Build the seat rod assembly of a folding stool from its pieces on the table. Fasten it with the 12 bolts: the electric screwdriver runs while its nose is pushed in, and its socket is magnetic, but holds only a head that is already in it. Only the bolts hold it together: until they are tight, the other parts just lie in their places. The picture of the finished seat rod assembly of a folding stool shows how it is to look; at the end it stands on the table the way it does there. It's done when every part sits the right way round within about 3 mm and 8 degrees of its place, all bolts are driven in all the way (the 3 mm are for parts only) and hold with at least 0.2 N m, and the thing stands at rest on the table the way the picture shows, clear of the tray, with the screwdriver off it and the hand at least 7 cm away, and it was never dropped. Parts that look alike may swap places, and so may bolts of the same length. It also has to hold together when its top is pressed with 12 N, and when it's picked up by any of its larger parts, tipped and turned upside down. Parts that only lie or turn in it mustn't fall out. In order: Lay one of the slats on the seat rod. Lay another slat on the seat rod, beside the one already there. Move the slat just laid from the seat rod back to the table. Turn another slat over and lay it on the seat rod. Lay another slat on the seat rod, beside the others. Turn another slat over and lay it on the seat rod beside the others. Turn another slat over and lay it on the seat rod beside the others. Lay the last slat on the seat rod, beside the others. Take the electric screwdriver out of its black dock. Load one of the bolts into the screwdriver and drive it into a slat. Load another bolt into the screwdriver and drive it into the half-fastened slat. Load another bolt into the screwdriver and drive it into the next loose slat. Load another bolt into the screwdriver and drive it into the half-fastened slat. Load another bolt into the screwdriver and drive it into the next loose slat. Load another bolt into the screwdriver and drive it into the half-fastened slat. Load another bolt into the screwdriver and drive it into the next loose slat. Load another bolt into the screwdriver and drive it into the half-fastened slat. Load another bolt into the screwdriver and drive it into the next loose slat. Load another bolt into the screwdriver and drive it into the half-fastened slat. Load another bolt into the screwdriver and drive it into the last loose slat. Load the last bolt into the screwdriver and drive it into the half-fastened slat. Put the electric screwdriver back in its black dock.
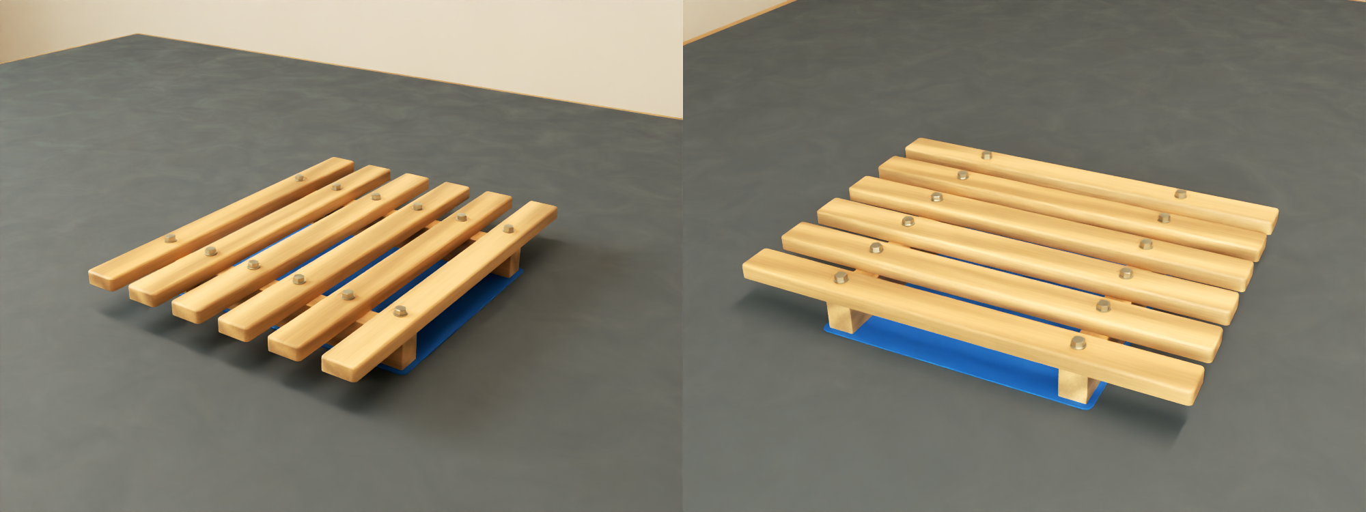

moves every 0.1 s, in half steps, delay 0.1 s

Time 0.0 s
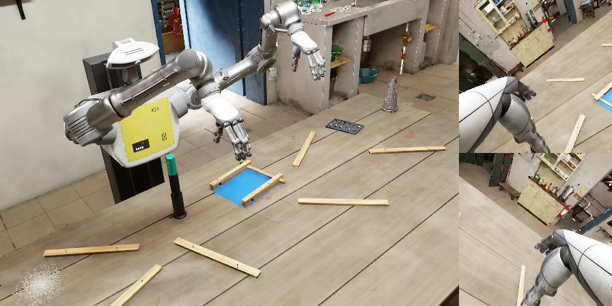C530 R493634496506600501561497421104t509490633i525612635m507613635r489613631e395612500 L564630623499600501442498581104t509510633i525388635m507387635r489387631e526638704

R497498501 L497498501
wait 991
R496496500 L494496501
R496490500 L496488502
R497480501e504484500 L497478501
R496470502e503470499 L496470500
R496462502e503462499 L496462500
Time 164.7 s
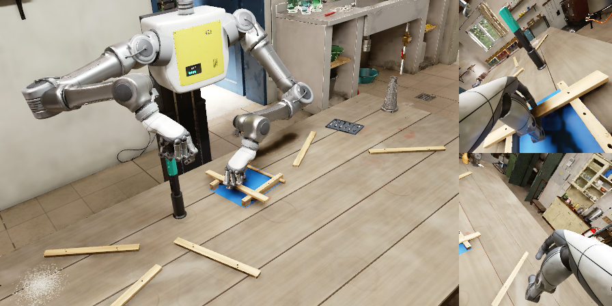C530 R456641490505600504589498454022t515524622i517577624m507547580r489544571e353605537 L493710554496600497567505574009t517467621i519432623m507451568r489454560e559666650

Lt499493498i500507497
Lt500499500i500501500
Lt500501500i500499500
hold
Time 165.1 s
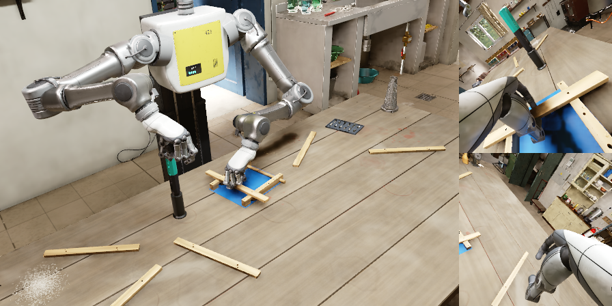C530 R456641490505600504589498454022t515524622i517577624m507547580r489544571e353605537 L492710554496600496567505574011t517468622i519431624m507451568r489454560e559666650

Lt500501500i500499500
hold
Lt500502500i500498500
hold
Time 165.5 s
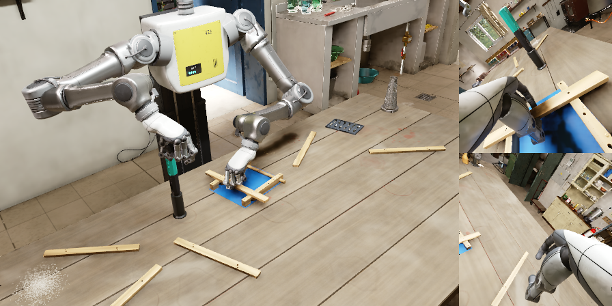C530 R456641490505600504589498454022t515524622i517577624m507547580r489544571e353605537 L493710554496600497567505574013t516470622i519430624m507451568r489454560e559666650

Li500499499
Li499499500m500501505r500502504
Li499499500m500502508r500503507
Lm500502508r500502508
L501494503m500500506r500501506
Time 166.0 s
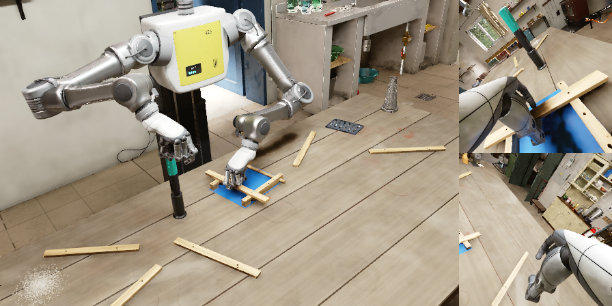C530 R456641490505600504589498454022t515524622i517577624m507547580r489544571e353605537 L493710554496600496567505574015t516471622i518428623m507453572r489456564e559666650

L499492502m500500505r500500504
L499494502
Lr500500502
Lr500500501
hold
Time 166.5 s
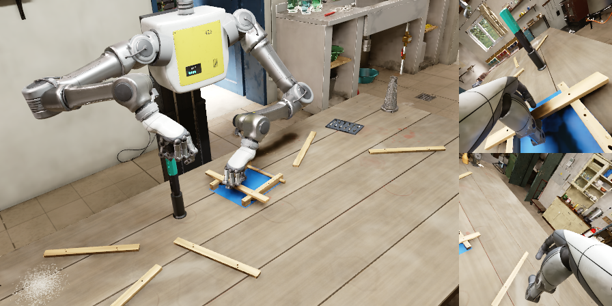C530 R456641490505600504589498454022t515524622i517577624m507547580r489544571e353605537 L492710554496600496567505574015t516471622i518428624m507453580r489457571e560666649

hold
L501498503
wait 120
Re496466500
Re493432500
Re496424502
Re499430502
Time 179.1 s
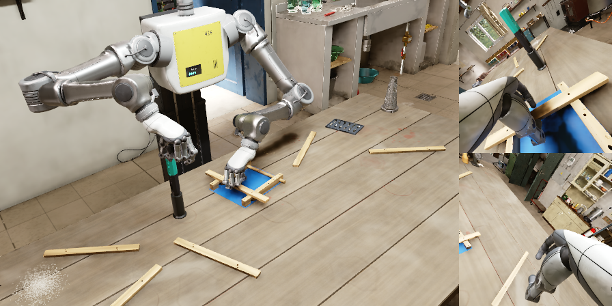C530 R456641490505600504589498454022t515524622i517577624m507547580r489544571e352598537 L492710554496600497567505574015t516471622i518428624m507453580r489457571e560667649

Re503440502 Le499496497
Re505448503
Re506458502
Re506460502
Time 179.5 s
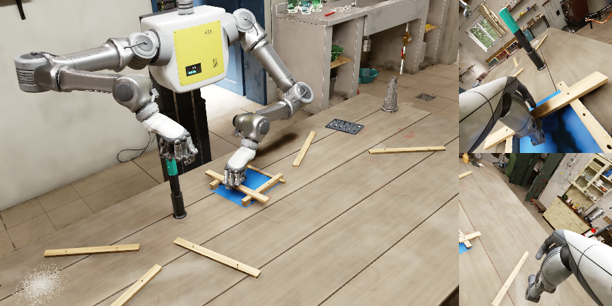C530 R456641491504600504589498454022t515524622i517577624m507547580r489544571e352584538 L492710555496600497567505574015t516471622i518428624m507453580r489457571e560667649

Re507466500
Re509472501
Re510470499
R501498503e510474499
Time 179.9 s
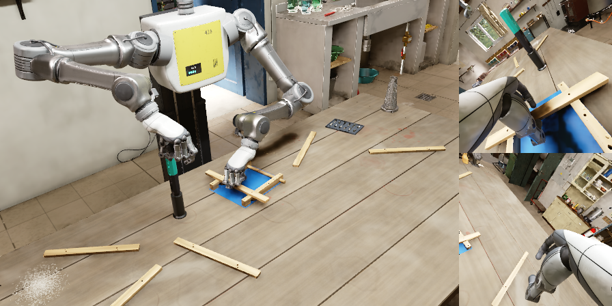C530 R456641490505600504589498454022t515524622i517577624m507547580r489544571e353576539 L492709554496600496567505574015t516471622i518428624m507453580r489457571e560666649

Re510474499
Re510476499
Re510476499
Re511476498
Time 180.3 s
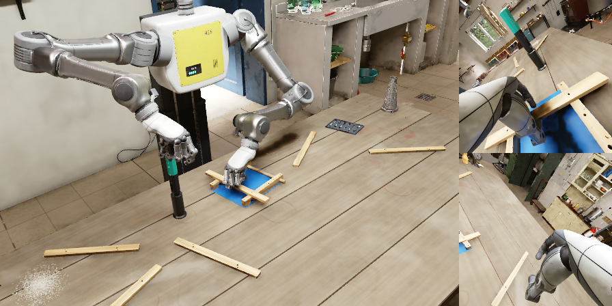C530 R456641490505600504589498454022t515524622i517577624m507547580r489544571e355570539 L492710554496600497567505574015t516471622i518428624m507453580r489457571e560666649

Re513476499
Re513476499
Re513476499
hold
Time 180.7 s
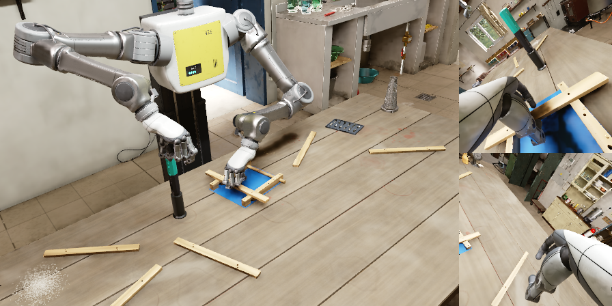C530 R456641490505600504589497454022t515524622i517577624m507547580r489544571e357564540 L492710554496600497567505574015t516471622i518428624m507453580r489457571e560666649

Re508490498
hold
hold
hold
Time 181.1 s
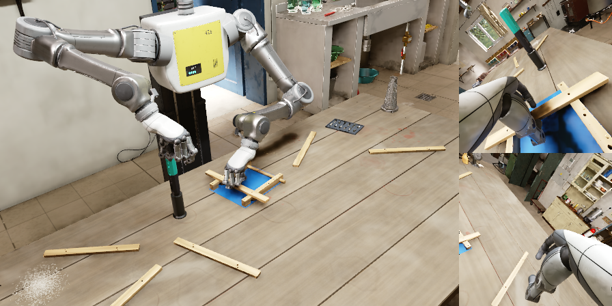C530 R456641490505600504589498454022t515524622i517577624m507547580r489544571e358562540 L492710554496600497567505574015t516471622i518428624m507453580r489457571e560666649

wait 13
Ri500500499
R507502512t500499500i500501499 L501490503
R518508524501500498500 L501480503
R536516540 L501466503
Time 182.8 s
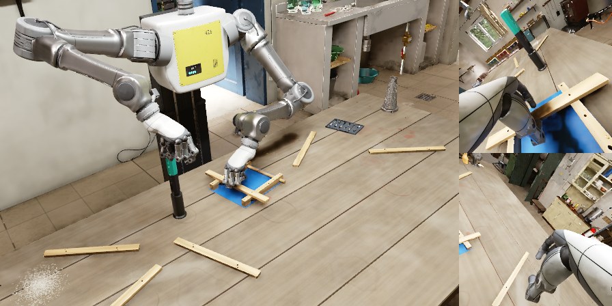C530 R457642491505600504589498454023t515523622i517578623m507547580r489544571e358562540 L492708554496600496567505574015t516471622i518428624m507453580r489457571e560666649

R554524556504500498500 L503450507500502500500t500501500i499499500
R564530570505500496500 L519448519500508500500t499504500i499496500
R567534577505500496500 L537460538500518500500
R568536579505500496500e547524464 L550474551500524500500
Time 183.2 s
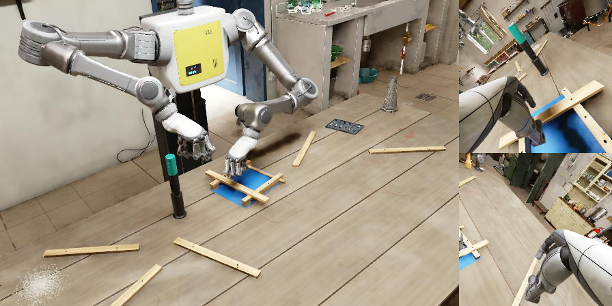C530 R468647504507600507589497454024t515523622i517578623m507547580r489544571e363564535 L495699557497600496570505571018t516473622i517425624m507453580r489457571e564662648

R568538579506500494500 L557488556500526500500
R566538578506500494500 L559496557502528501500
R563536579505502496500 L558500558502528501500
R563536579505502496500e567544462 L558498558502528501500
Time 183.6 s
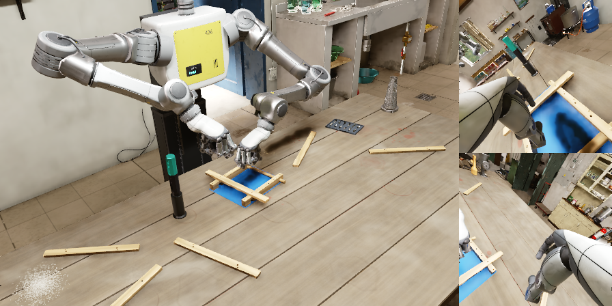C530 R483656520509599511588497454024t515523622i517578623m507547580r489544571e374571527 L507697568496600496583505556020t515475622i517424624m507453580r489457571e578652657

R563534579506500494500 L558498558502528501500
R565534577 L559498560502528501500
R566534575503500495500 L560498558502528501500
R566534578506500494500e583560478 L560498558502528501500
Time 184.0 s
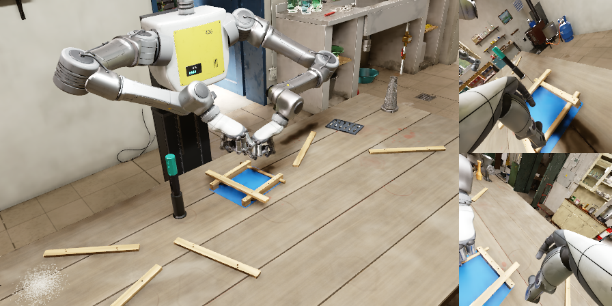C530 R498664537512598514588496453024t515523622i517578623m507547580r489544571e389581520 L519696580496600497592505538021t515475622i517424624m507453580r489457571e588640666

R563534579506500494500 L559498557503528499500
R563534579505500496500 L559500557503528499500
R565536577505500496500e592562497 L559500557502528501500
R566536575505500496500 L559498557502528501500
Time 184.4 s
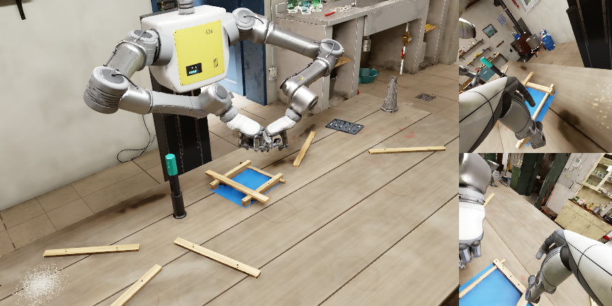C530 R512672554515597519588496453024t515523622i517578623m507547580r489544571e407595516 L531696592495600498598505518021t515475622i517424624m507453580r489457571e594630675

R564532574503500495500e589562510 L559498557501528498500
R561534575504500493500 L559498557503528499500
R565536577506500494500e587562523 L557496556503528499500
R566536575505502496500 L557496556501528498500
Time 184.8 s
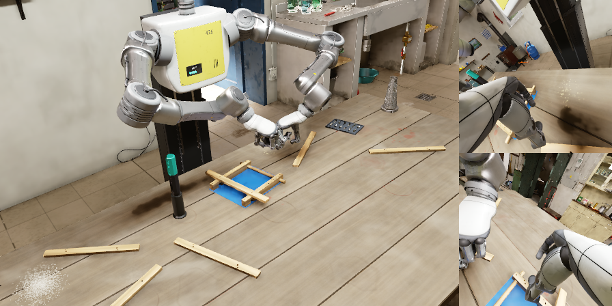C530 R527679570518596522588495452024t515523622i517578623m507547580r489544571e427608518 L543696604495600499600505497021t515475622i517424624m507453580r489457571e597624683

R566536575505502496500 L556500557503528499500
R563534576505500496500e577556543 L556500557503528499500
R562534573505500496500 L557498556503528499500
R560538569504500493500e566554549 L553506551501526498500
